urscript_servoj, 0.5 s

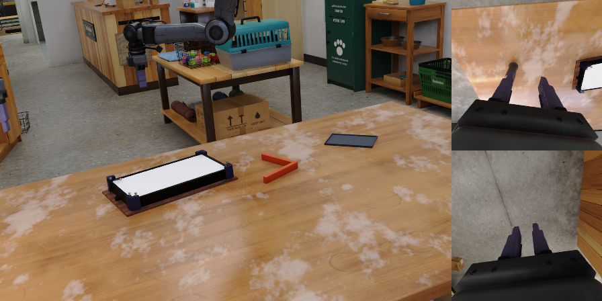R joints 11 3 -5 85 5 -93 -45, 508 -245 132, 5 -5 -100, -70 71 -7, 26. L joints 85 73 -113 77 -67 1 -141, 398 599 224, -8 7 -99, -83 -55 3, 52. Torso joints 576. Base. Camera -715 1507 583, 42 -84 -35, -91 -41 -10
servoj([0.1953, 0.0440, -0.0942, 1.4868, 0.0834, -1.6296, -0.7817]) # right
rq_move(185) # right
servoj([1.4916, 1.2695, -1.9802, 1.3485, -1.1753, 0.0158, -2.4612]) # left
rq_move(115) # left
set_torso([0.576])
set_base([0.000, 0.000, 0.0000])

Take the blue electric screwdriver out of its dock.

servoj([0.1952, 0.0449, -0.0936, 1.4874, 0.0831, -1.6306, -0.7822]) # right
servoj([1.4222, 1.2657, -1.9545, 0.9800, -1.1013, 0.2414, -2.5839]) # left
